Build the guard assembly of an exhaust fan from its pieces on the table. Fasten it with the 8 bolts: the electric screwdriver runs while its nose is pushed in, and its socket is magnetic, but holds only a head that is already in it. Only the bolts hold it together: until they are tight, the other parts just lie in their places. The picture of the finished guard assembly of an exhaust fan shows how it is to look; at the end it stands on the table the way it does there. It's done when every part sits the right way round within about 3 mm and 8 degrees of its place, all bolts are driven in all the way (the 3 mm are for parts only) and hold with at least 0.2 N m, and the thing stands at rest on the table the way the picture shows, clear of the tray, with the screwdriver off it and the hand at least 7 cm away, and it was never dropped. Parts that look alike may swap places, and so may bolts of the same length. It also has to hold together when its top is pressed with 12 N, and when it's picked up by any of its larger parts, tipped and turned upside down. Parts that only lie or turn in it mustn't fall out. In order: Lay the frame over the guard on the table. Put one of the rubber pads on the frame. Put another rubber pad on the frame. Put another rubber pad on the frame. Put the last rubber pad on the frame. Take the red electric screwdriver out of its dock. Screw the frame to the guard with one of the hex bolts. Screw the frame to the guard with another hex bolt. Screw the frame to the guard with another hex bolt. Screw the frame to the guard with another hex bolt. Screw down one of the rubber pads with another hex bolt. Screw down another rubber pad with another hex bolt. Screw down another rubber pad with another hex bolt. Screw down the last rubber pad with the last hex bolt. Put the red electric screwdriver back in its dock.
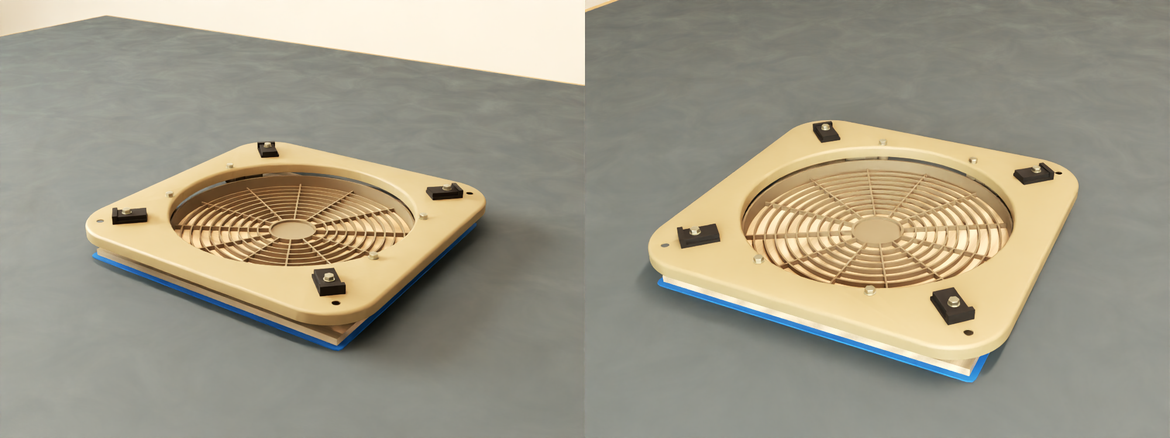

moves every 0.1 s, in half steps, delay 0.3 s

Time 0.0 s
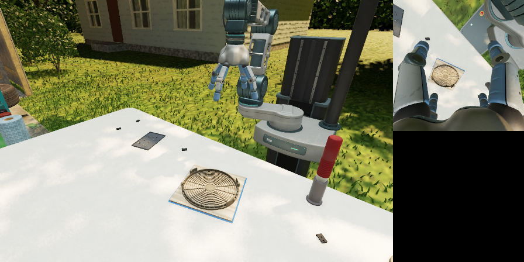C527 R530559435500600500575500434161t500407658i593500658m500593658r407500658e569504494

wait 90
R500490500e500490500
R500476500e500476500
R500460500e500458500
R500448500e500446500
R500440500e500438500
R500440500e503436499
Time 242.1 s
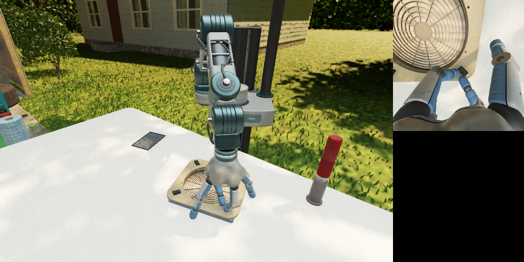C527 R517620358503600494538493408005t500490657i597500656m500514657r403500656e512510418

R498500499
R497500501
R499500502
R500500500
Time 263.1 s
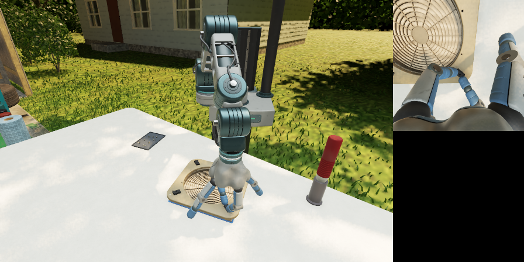C527 R520620358501600497537497407012t500484657i615500645m500514656r384500645e514510416

R501496498
R499492497
R498490499t500494500m500504499
R500490500m500503499
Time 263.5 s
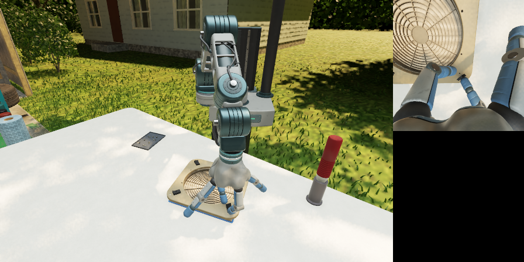C527 R520620358501600497537497407022t500481657i624500638m500521658r376500638e514510416

R502492501
R502492501
hold
hold
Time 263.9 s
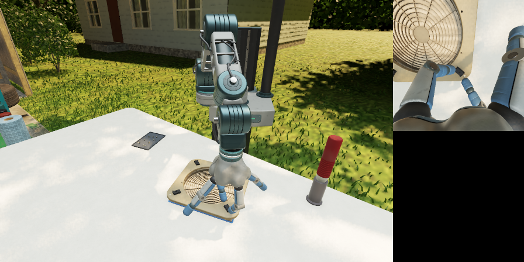C527 R520618358501600497537497407030t500476657i624500638m500524658r376500638e514509417

hold
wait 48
R499496502
R496488512502500501500
R491480525
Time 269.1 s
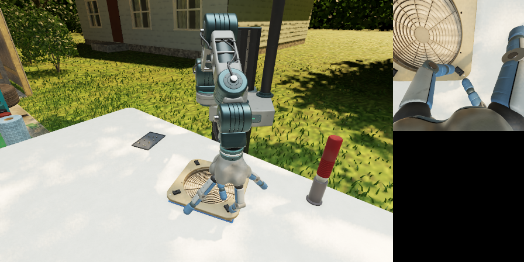C527 R520617358501600497537497407031t500475657i624500638m500525658r376500638e514509417

R482480547
R475486564502498501500
R471492575
R471496575504500502500
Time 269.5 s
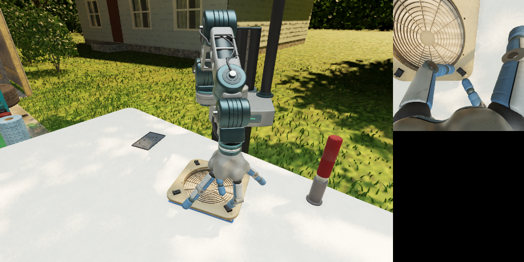C527 R518614363501600498537498407031t500475657i624500638m500525658r376500638e513505422

R475500568
R478502559504500500500
R482500547
R486496535
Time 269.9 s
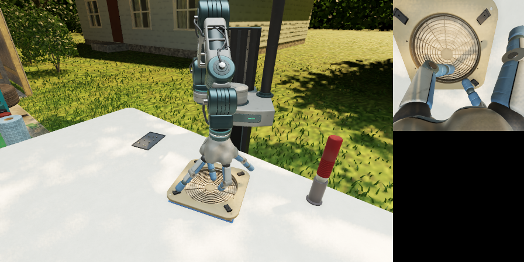C527 R512613378500600499537499407031t500475657i624500638m500525658r376500638e509499432

R491496520502500501500
hold
hold
hold
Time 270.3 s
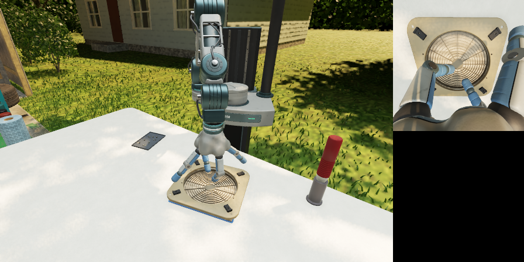C527 R509613386500600500537500407031t500475657i624500638m500525658r376500638e507497437

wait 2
Rt500498501i499500501m500502501r501500501
Rt500483505i493500506m500517505r507500506
Rt500461506i482500513m500542506r518500513
Rt500444502i474500517m500556502r526500517
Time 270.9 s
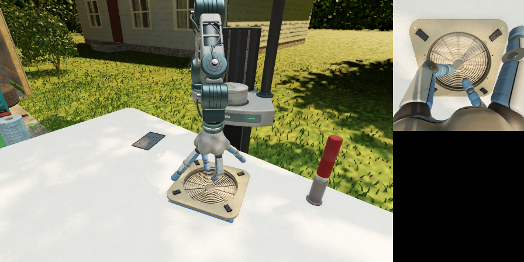C527 R509613385499600501537501407031t500475657i624500638m500525658r376500638e507497436

Rt500448495i476500514m500555495r525500514
Rt500467494i484500509
hold
hold
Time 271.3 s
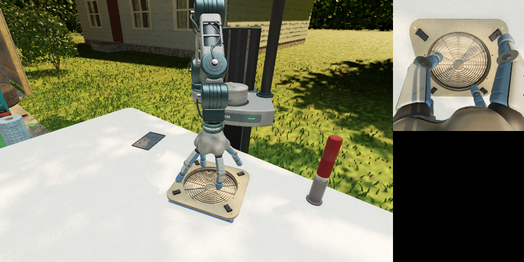C527 R509613385500600501537501407135t500421662i602500653m500575663r398500654e507497436

hold
Rm500501500
hold
hold
hold
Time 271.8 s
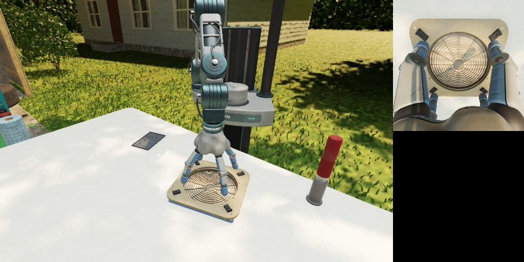C527 R509613385499600501537501407161t500407658i594500658m500594657r406500657e507497436

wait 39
R500504500t500505500i495500500m500495500r506500501
R500512500
R500520500t500511500i488500500m500488500r512500500
R500526500t500511500i489500500m500489500r511500500
R502528501t500510499i489500499m500489499r510500499
R502530501t500502500i496500501m500495501r504500501
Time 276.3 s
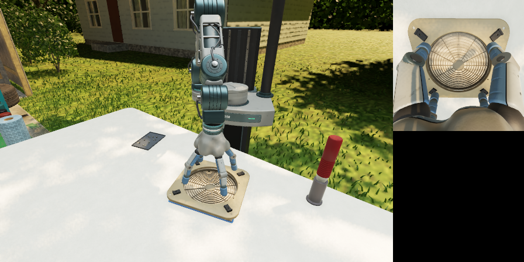C527 R509615385499600501537501407159t500412658i589500658m500589658r412500658e507497436

R500526500t500508501i486500502m500486502r514500502
R497516501t500497500i503500500m500503500r497500500
R500506500498500499500
R508502498i508500498e501506503
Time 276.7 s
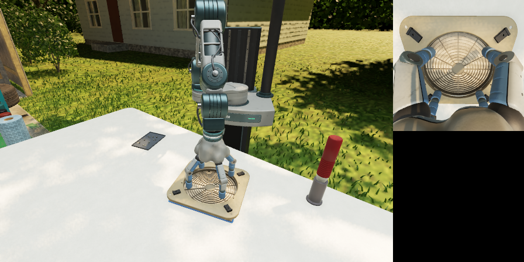C527 R509621386499600501538501407136t500422658i577500659m500577659r423500659e508500432

R512502499
R509502505
R503500511
R497500514i504500499m500503499
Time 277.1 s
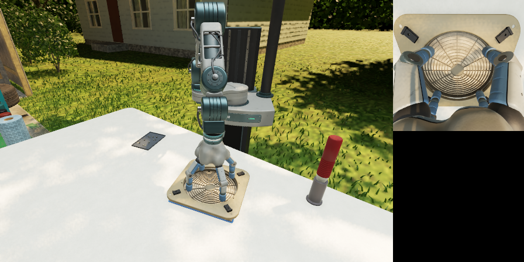C527 R510622385500600500537500407141t500419658i579500658m500579658r420500658e508501432

R490500510i505500499
R486502504i506500499m500501500
R485504499t500497499i506500499
R485504494t500496499i502500500m500499500
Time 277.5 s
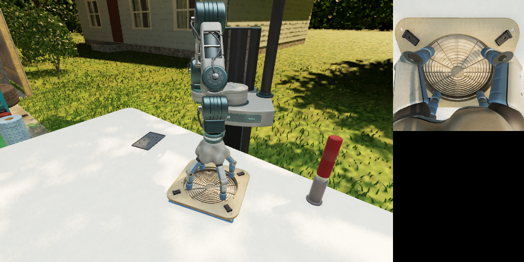C527 R510622387500600500537500407141t500421658i578500658m500581658r419500658e508501433

R490502490i499500500
R498502487t500496499r497500499
R505502487r494500498
R510502490t500499500r493500498
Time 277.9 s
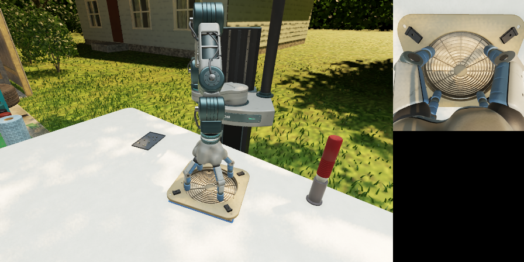C527 R508622386500600500537500407142t500420658i583500657m500581657r423500659e506502432

R512502495t500501500m500501500r493500498
R515502501
R513502505m500505499r495500499
R510502510m500506499r499500500
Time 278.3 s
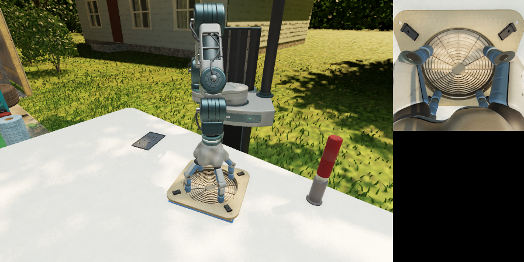C527 R509623384500600500537500407141t500417657i581500657m500577658r421500657e507502431

R504504514r501500501
R498504512m500506499r502500501
R493504510i506500499
R488506505i507500499m500503499
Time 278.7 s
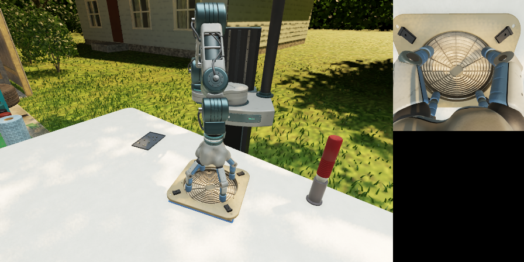C527 R510623386500600500537500407142t500419657i576500658m500580658r417500657e508502431

R488506501t500498500i507500499m500501500r501500500
R490504497i506500499m500499500
R496502495t500496500i505500499
R500502496m500498501
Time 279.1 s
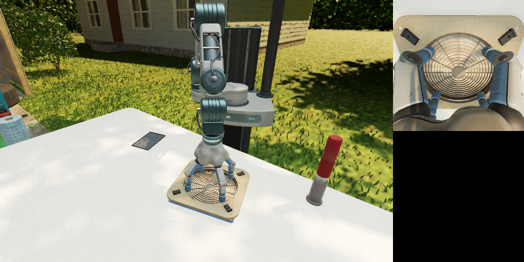C527 R509624386500600500537500407143t500422658i580500658m500583657r419500658e507502432

R504502497t500504499i496500499m500494500r503500499
R504500500t500504500i496500500
R505498503i495500500r504500500
Ri498500500m500500499r501500500
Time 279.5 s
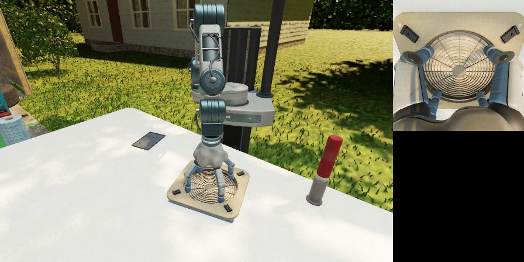C527 R509624386500600500537500407142t500419658i582500657m500580658r422500658e507502431

R500490500t500504500i493500501m500495501r506500501
R499476497t500509501i487500502m500488502r512500501
R498462499t500507501i490500502m500490502r510500502
R500456500t500497501i501500501m500502501r497500501
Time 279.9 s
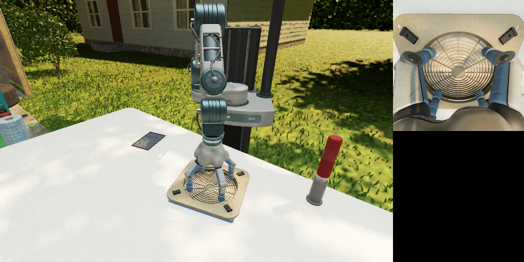C527 R509623386500600500538500407134t500424658i578500657m500576657r425500658e507502431

R499458502t500486499i514500499m500515499r484500499
R499468502t500480499i524500498m500524498r473500498
R499480502m500520498
Rt500489499i513500499m500513499
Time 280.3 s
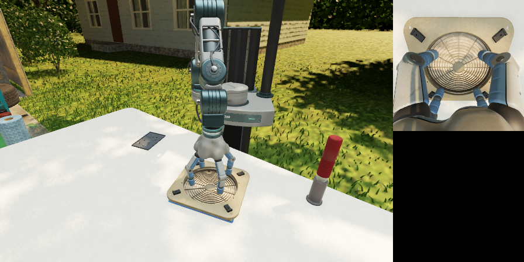C527 R509616386500600500538500407124t500427659i571500659m500570659r431500659e507499435

R500498500
hold
hold
hold
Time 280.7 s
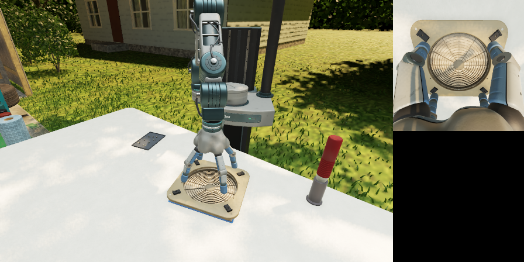C527 R509612386500600500537500407161t500407657i594500657m500593657r407500657e507496438

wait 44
Rt500502500i498500500m500498500r502500500
R510488498t500504502i495500502m500495502r506500503
R525472495t500509503i487500504m500487504r514500504
R544452489t500517505i474500506m500474506r527500506
R558438488t500525505i461500506m500461506r539500505
R566430487t500522503i464500503m500465503r536500502
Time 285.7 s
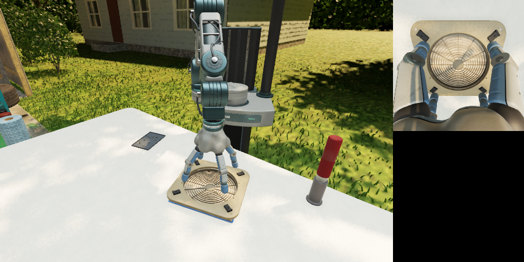C527 R511610386500600500537500407160t500410659i589500659m500589659r411500659e508495439

R566428490t500521500i467500498m500467498r532500498
R566430490t500510498i484500497m500484497r515500497
R566430490t500490495i520500494m500519494r480500495
R568430491t500489495i526500495m500526495r473500496
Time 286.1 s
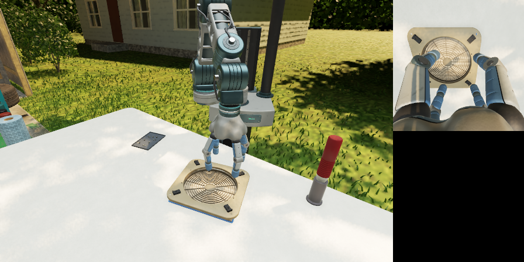C527 R524596383500600500537500407094t500437663i549500664m500550664r451500663e513491443

R566428490t500492497i518500496m500518496r482500497
R567430488t500501498i508500497m500509497r491500497
R568432486t500498499i506500498m500507498r494500498
R574438485502498501500
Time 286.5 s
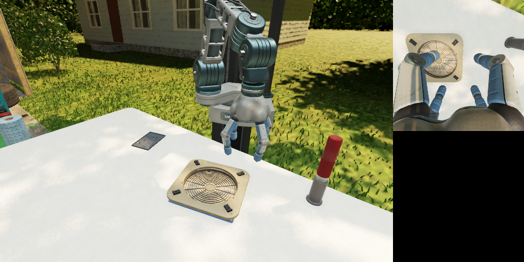C527 R536583382500600500537500407113t500431659i563500660m500563660r437500660e517488445

R579446483500494500500t500499500i502500500m500502500r498500500
R585462482500490500500t500501500m500499500e537510470
R589478482501486498500t500503500i497500500m500497500r503500500
R594490484501484498500t500505500i493500500m500493500r507500500
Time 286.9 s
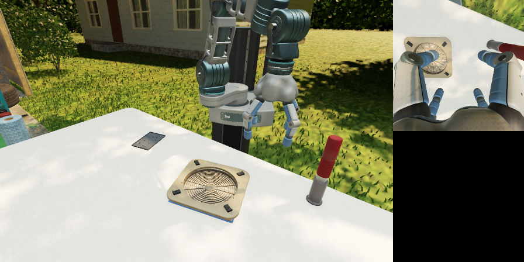C527 R551569379500600500538500408121t500430657i569500657m500570657r431500657e523487445

R600496483500482500500t500515500i478500499m500478499r523500499
R595498483500484500500t500523498i465500496m500465496r535500496
R583498481500486500500t500529495i459500491m500459491r541500491
R567498486500488500500t500493500i511500500m500511500r489500500
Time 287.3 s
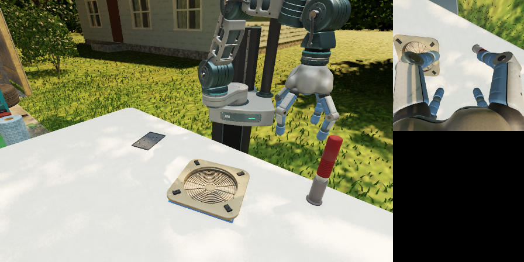C527 R570564376500600500547500412113t500434657i565500658m500566657r435500657e532489438

R552496491498490499500
R531496496498494499500m500529504
Rr486500501
hold
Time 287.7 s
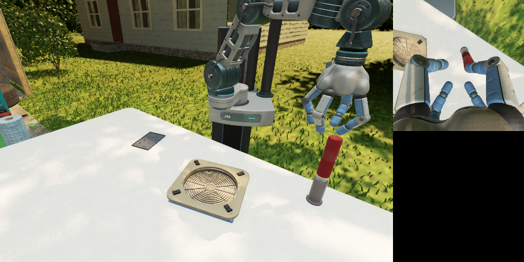C527 R586564372499600501556501417071t500451656i540500655m500540655r460500655e543493431

hold
hold
hold
hold
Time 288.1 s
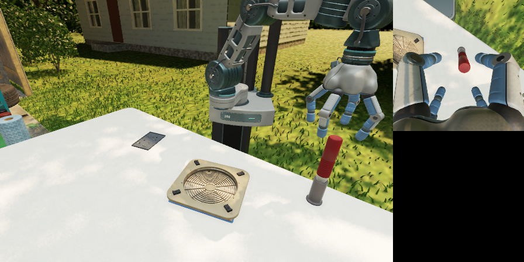C527 R589563372500600500557500418105t500438657i561500657m500562657r439500657e546493430

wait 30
R509508500
R524524501
R529544504
R518562505
R504572505
R497578501
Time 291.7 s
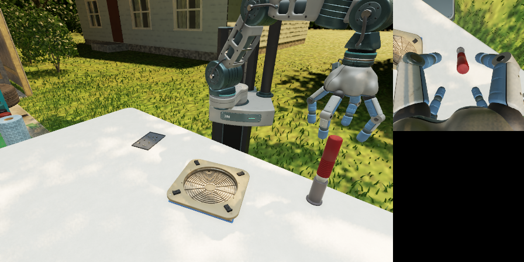C527 R591565372500600500557500418105t500438657i562500657m500562657r438500658e547494429

R498578499
R498574499
R497562501
R498548499
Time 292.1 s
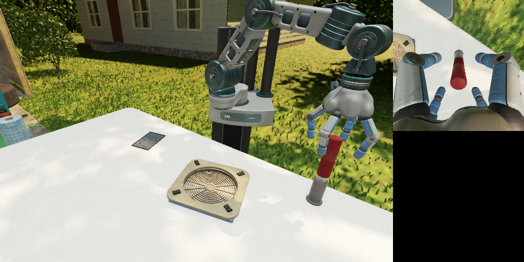C527 R593580373499600500557500418105t500438657i562500657m500562657r438500658e550497427

R500530500
R500512500
hold
hold
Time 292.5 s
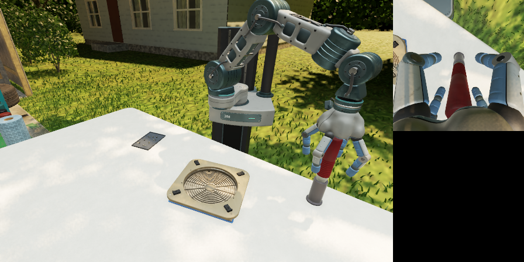C527 R593593373499600500557501418105t500438657i562500657m500562657r438500658e551500424

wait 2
R500500500
R500502500
R500504500e498508499
R500506500
R498506499
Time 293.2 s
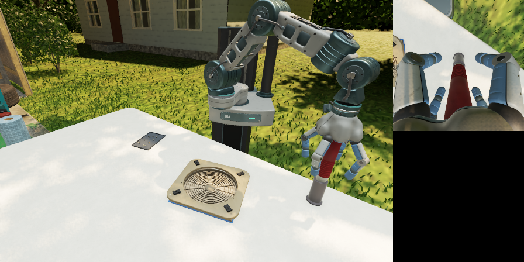C527 R593595373500600500557500418105t500438657i562500657m500562657r438500658e552500424

R500506500
R499508502
R499508502
R500506500
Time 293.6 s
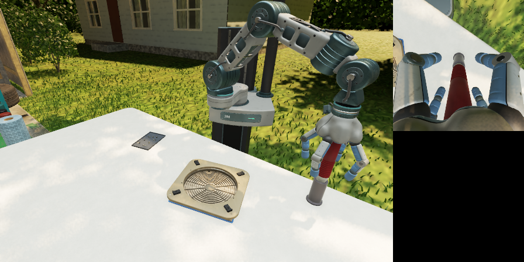C527 R593596373500600500557500418105t500438657i562500657m500562657r438500658e551502424

R500506500
R500500500
hold
hold
hold
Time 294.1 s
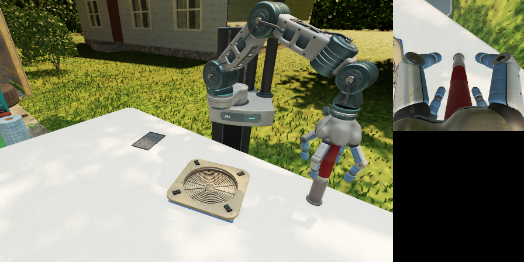C527 R593597373500600500557500418105t500438657i562500657m500562657r438500658e552502424

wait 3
Rt500505500i495500500m500495500r505500500
hold
Rt500505500i495500500m500495500
Rt500505500i495500500m500495500r505500500
Rt500505500i495500500m500495500r505500500
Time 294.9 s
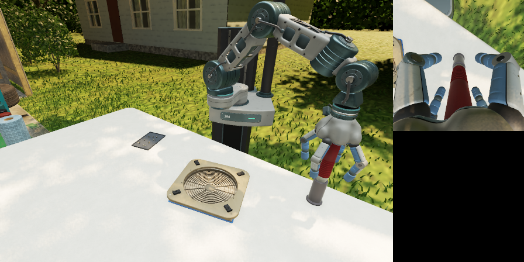C527 R593597373500600500557500418099t500441657i559500657m500559657r441500658e552502424

Rt500505500i495500500m500495500r505500500
Rt500505500i495500500m500495500r505500500
Rt500505500i495500500m500495500r505500500
Rt500505500i495500500m500495500r505500500
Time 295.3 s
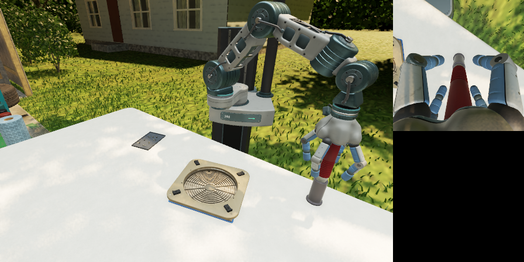C527 R593597373500600500557500418088t500447657i554500657m500554657r446500658e552502424

Rt500505500i495500500m500495500r505500500
Rt500505500i495500500m500495500r505500500
Rt500505500i495500500m500495500r505500500
Rt500505500i495500500m500495500r505500500
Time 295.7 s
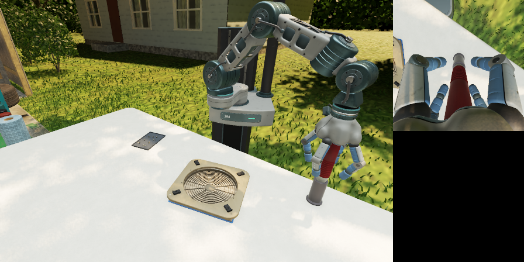C527 R593597373500600500557500418079t500452657i549500657m500549657r451500658e552502424

Rt500505500i495500500m500495500r506500500
Rt500505500i495500500m500495500r506500500
Rt500505500i495500500m500495500r506500500
Rt500505500i495500500m500495500r506500500
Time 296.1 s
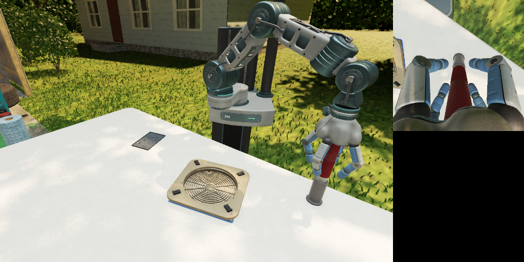C527 R593597373500600500557500418066t500459657i543500657m500543657r457500658e552502424

Rt500505500i495500500m500495500r506500500
Rt500505500i495500500m500496500r506500500
Rt500505500i495500500m500496500r506500500
Rt500505500i495500500m500496500r506500500
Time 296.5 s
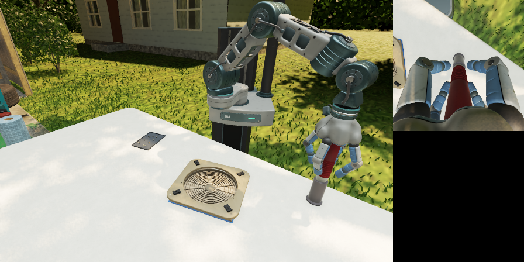C527 R593597373500600500557500418056t500464657i538500657m500538657r463500658e552502424

Rt500505500i495500500m500496500r506500500
Rt500505500i495500500m500496500r506500500
Rt500505500i495500500m500496500r506500500
Rt500505500i495500500m500496500r506500500
